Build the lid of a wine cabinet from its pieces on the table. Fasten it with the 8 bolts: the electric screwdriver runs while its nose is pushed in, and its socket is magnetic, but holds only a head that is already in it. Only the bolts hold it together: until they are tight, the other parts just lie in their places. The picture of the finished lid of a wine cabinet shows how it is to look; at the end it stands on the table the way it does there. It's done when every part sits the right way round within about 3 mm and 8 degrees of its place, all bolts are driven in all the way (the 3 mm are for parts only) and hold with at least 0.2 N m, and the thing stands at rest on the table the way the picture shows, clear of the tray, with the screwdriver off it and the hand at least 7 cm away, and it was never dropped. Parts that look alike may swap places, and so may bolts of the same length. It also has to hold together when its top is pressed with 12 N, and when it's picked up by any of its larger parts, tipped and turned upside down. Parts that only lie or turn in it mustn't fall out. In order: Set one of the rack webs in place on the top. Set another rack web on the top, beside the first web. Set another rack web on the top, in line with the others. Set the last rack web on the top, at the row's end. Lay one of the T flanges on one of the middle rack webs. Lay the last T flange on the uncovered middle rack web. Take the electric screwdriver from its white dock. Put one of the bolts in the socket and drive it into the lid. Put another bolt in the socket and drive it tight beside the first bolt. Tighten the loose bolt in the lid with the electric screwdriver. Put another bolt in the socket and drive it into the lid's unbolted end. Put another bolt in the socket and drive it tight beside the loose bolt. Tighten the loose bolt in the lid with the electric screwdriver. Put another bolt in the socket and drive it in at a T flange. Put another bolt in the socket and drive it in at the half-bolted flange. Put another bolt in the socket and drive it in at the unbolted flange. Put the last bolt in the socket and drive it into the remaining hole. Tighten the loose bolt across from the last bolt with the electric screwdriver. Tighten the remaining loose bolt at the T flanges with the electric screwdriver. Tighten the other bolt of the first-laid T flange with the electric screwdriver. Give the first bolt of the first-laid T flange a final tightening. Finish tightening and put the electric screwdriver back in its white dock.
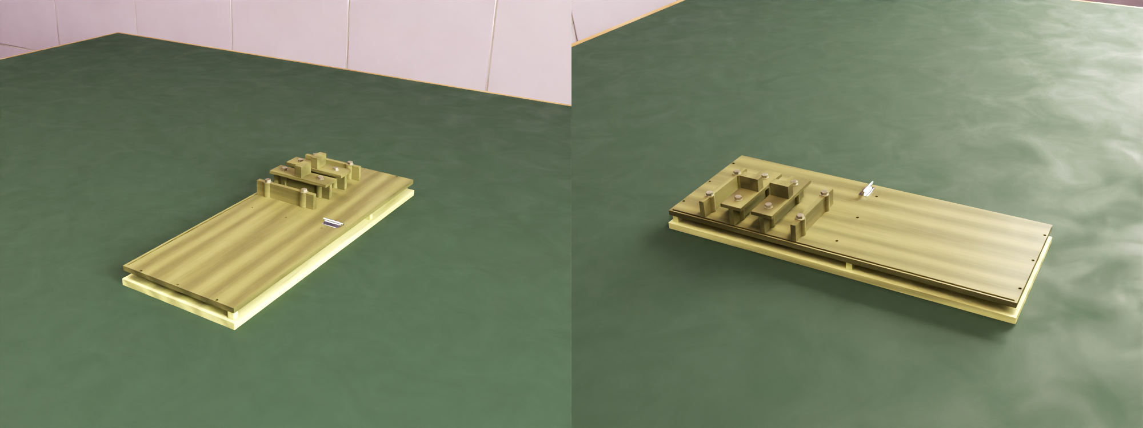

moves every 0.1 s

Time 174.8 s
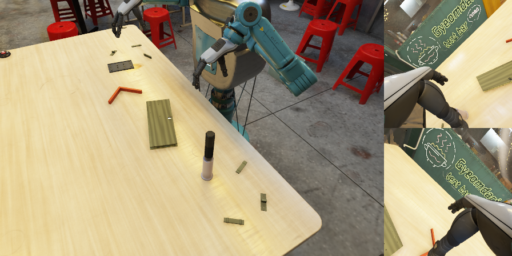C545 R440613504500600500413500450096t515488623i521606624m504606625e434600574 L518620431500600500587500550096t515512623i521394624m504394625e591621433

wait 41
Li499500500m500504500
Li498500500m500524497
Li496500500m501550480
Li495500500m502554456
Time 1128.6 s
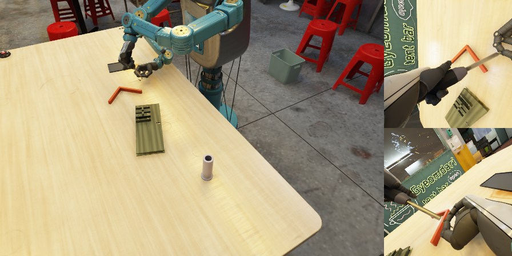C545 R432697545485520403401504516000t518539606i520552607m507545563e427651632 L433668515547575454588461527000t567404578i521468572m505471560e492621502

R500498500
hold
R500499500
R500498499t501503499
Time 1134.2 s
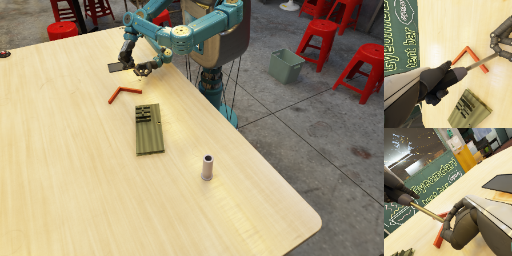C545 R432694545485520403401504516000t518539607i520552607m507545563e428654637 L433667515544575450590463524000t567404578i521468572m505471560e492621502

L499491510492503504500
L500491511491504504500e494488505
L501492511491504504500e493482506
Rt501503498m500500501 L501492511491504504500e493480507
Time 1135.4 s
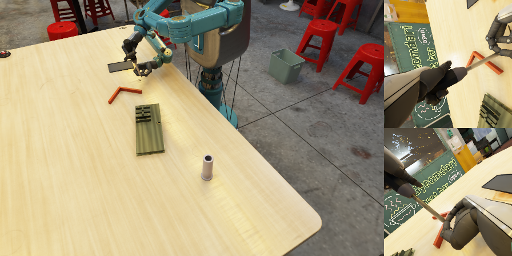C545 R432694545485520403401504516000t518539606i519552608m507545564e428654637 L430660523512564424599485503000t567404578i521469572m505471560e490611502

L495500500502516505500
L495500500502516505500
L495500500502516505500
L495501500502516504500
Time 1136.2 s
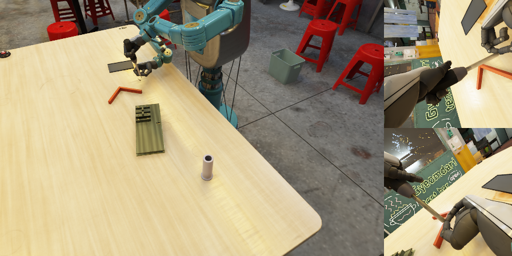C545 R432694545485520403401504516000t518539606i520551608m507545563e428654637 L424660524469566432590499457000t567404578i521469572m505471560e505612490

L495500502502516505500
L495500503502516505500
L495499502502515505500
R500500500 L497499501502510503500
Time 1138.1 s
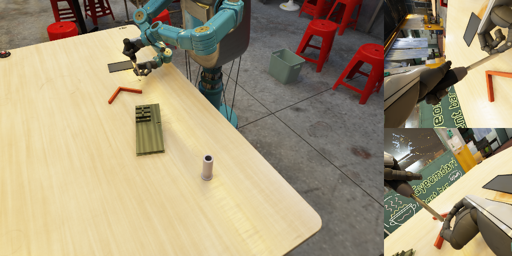C545 R431694544485520403401504516000t519539606i520552608m507545563e427654637 L421659525447564445576507435000t567404578i521469572m505471560e513613485

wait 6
Rt500503499i500498499
Rt500501500i500499500
Rt500499500i500501500
Rt500498500i500502500
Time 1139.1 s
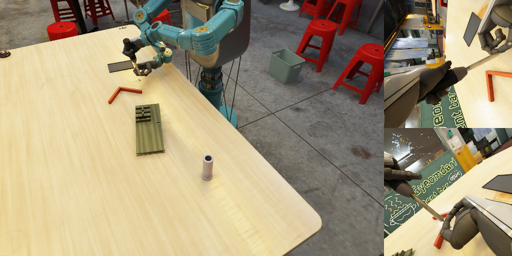C545 R431694545485520403401504516000t519539607i519552608m507545563e427654637 L420659525447564445576507435000t567404578i521469572m505471560e514613484

Rt500497500i500503500
Rt500497500i500503500
Rt499495500i499507500m500499503
Rt499497500m500499507
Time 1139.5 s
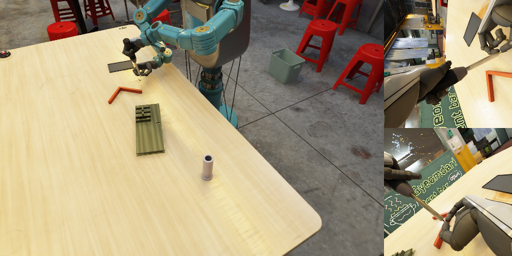C545 R431694545485520403401504516000t519535607i519556608m507545564e428654637 L420659525447565445576507435000t567404578i521469572m505471560e514613484

Rm500498507
Rt499500500m499500506
Rm499500505
hold
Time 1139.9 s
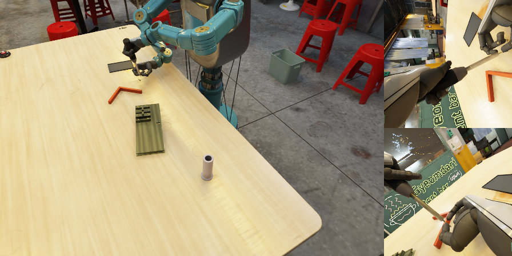C545 R431694545485520403401504516003t518534607i518561608m506543572e427654637 L421659525447565445576507435000t567404578i521469572m505471560e514613484

hold
R500500501 L500498500
R500500503 L499496500
R501499506 L499494499
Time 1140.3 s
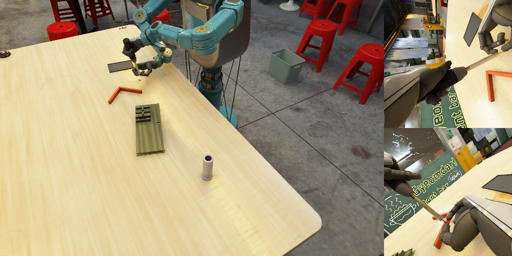C545 R431694545485520403401504516003t518534607i518561608m506543574e427654637 L420658525447565445576507435000t567404578i521469572m505471560e514613484

R502498508 L500493499
R502497509 L500492498
R502497509 L500491498
R501497507 L500493498
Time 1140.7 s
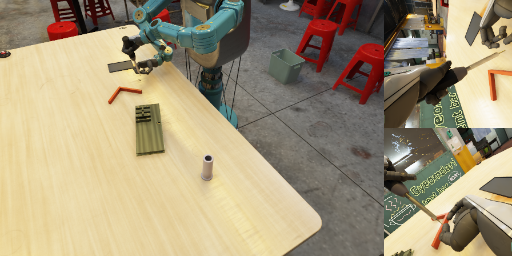C545 R432693549485520403401504516003t518534607i518561608m506543574e426653640 L420655524447565445576507435000t567404578i521469572m505471560e514611484

R501498505 L500495499
hold
hold
L500499500
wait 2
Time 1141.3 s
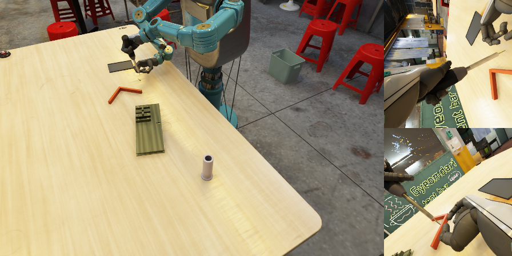C545 R432693550485520403401504516003t518534607i518561608m506543574e426653641 L420654524447565445576507435000t567404578i521469572m505471560e514610484

hold
hold
hold
hold
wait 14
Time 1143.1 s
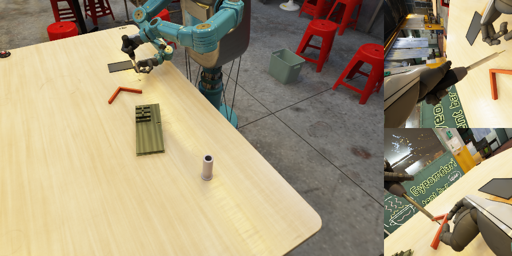C545 R432693550485520403401504516003t518534607i518561608m506543574e426653641 L420654524447565445576507435000t567404578i521469572m505471560e514610484

hold
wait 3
R498498502 L500496499
R493494507 L499489498
R487490514 L500481492499500500500e505484498
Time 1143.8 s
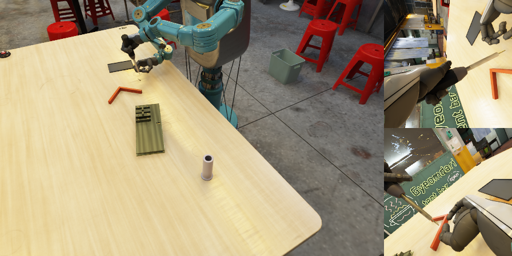C545 R431691551485520403401504516003t518534607i518561608m506543574e425652642 L420652523447565445576507435000t567404578i521469572m505471560e514609484

R481485522 L501475482497500500500
R478481527 L504475471495499501500
R476478529 L507480461495499502500
R477479529 L509487455494499502500
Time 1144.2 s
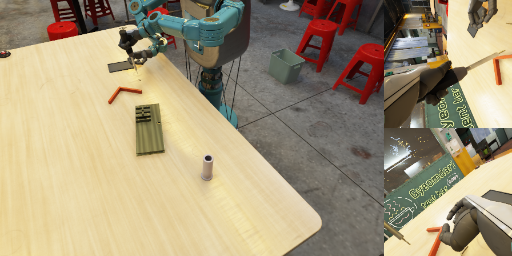C545 R422684561485520403401504516003t518534607i518561608m506543574e419644654 L421643512447560440576504436000t567404578i521469572m505471560e522603481

R480482525 L510492451494499501500e531496491
R483486520 L510496452494499501500
R487490515 L511500452495499501500
R492494510 L512504453494498502500
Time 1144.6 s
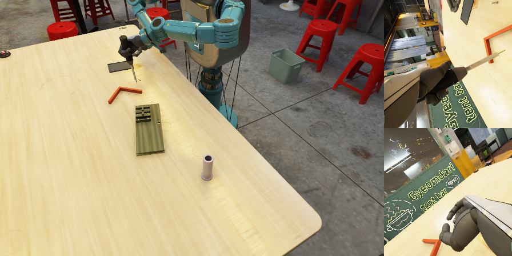C545 R415678570485520403401504516003t518534607i518561608m506543574e416637666 L425641492446553435577500436000t567404578i521469572m505471560e534603478

R496497505 L512508454494498502500e523505496
Re499497499 L510512459494499502500
L508514464495499501500
L507518474495499501500
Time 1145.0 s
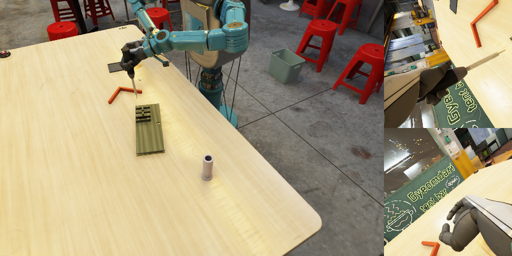C545 R414677571485520403401504516003t518534607i518561608m506543574e416635667 L430645474446546429578497438000t567404578i521469572m505471560e543606477

L505522485496499501500
L501521494
L500515499
L500509501
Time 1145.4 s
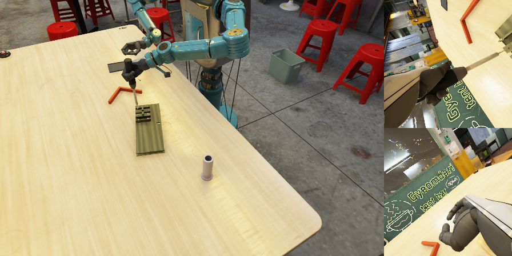C545 R414677571485520403401504516003t518534607i518561608m506543574e416636667 L431654469446542427579495439000t567404578i521469572m505471560e544612476

hold
L500501500
hold
hold
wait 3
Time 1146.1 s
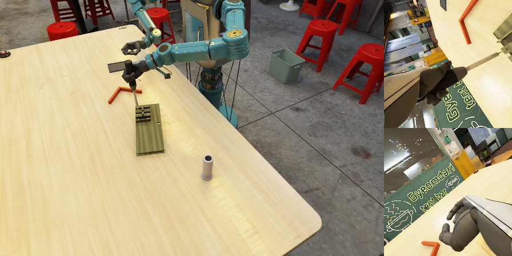C545 R414677571485520403401504516003t518534607i518561608m506543574e416636667 L431655469446542427579495439000t567404578i521469572m505471560e543612476

hold
hold
hold
hold
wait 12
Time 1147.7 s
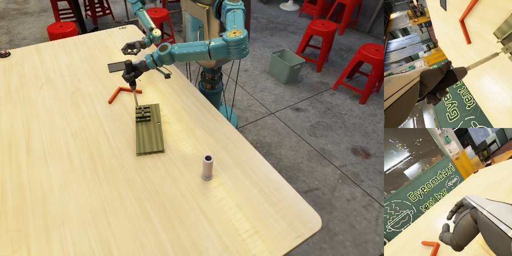C545 R414677571485520403401504516003t518534607i518561608m506543574e416636667 L431655469446542427579495439000t567404578i521469572m505471560e543612476

hold
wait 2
L500500501
L500501501
L500502500
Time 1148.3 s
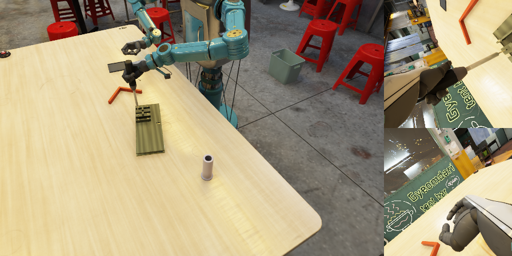C545 R414677571485520403401504516003t518534607i518561608m506543574e416636667 L431655469446542427579495439000t567404578i521469572m505471560e543612476

L501503500
L501503500
L501503500
hold
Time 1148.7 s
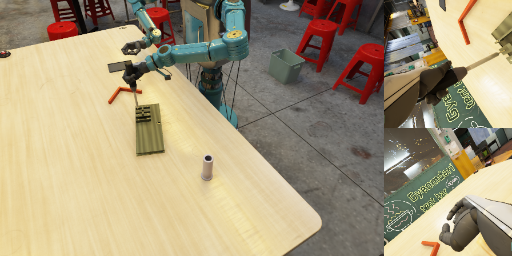C545 R414677571485520403401504516003t518534607i518561608m506543574e416636667 L431657469446542427579495439000t567404578i521469572m505471560e543613476

L500501500
L500501500
hold
hold
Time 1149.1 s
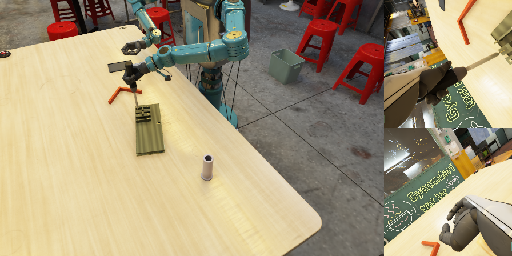C545 R414677571485520403401504516003t518534607i518561608m506543574e416636667 L431657469446542427579495439000t567404578i521469572m505471560e543614476

hold
hold
hold
hold
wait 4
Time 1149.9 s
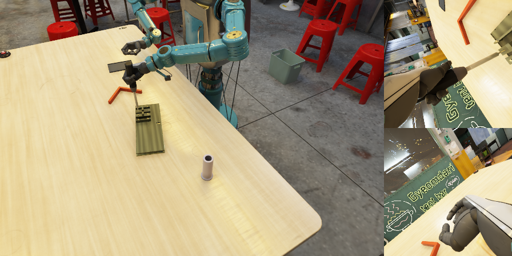C545 R414677571485520403401504516003t518534607i518561608m506543574e416636667 L431657469446542427579495439000t567404578i521469572m505471560e543614476

L501499501
L501499502
hold
L500501501
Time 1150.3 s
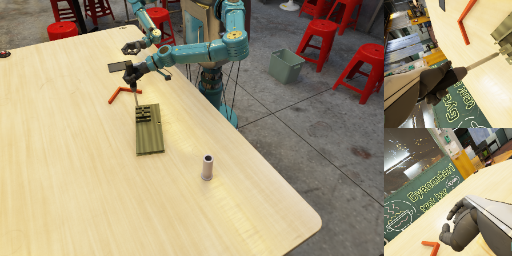C545 R414677571485520403401504516003t518534607i518561608m506543574e416636667 L431657470446542427579495439000t567404578i521469572m505471560e543614476

L500502500
L501502501
hold
hold
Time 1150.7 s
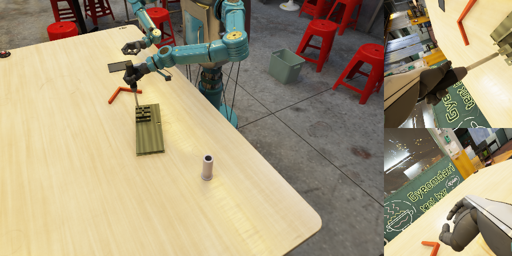C545 R414677571485520403401504516003t518534607i518561608m506543574e416636667 L431658470446542427579495439000t567404578i521469572m505471560e543614476

hold
L500500500
hold
hold
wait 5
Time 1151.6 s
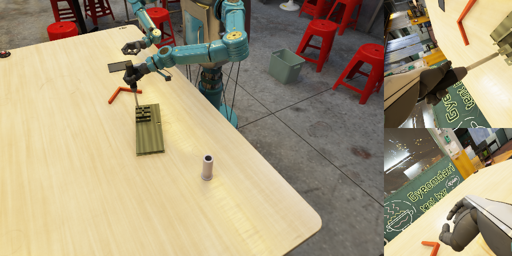C545 R414677571485520403401504516003t518534607i518561608m506543574e416636667 L431658470446542427579495439000t567404578i521469572m505471560e543614476

L500502500
L500505500
L500506500
L500504500
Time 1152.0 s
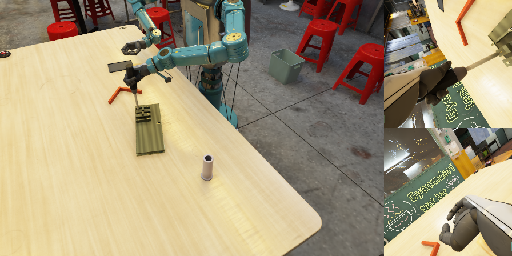C545 R414677571485520403401504516003t518534607i518561608m506543574e416636667 L431660469446542427579495439000t567404578i521469572m505471560e543615477

L500503500
L500503500
hold
L500501501
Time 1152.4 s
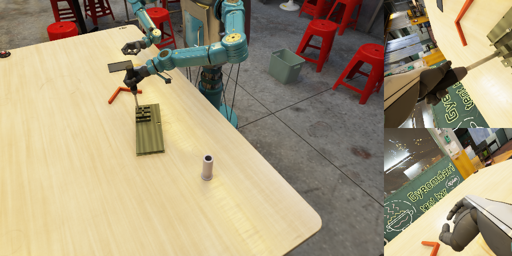C545 R414677571485520403401504516003t518534607i518561608m506543574e416636667 L431661469446542427579495439000t567404578i521469572m505471560e543616477

hold
L500501501
hold
L500501500
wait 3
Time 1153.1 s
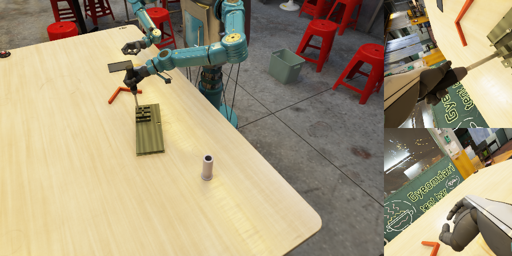C545 R414677571485520403401504516003t518534607i518561608m506543574e416636667 L431661470446543427579495439000t567404578i521469572m505471560e543616477

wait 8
L500499500
L500498499
hold
hold
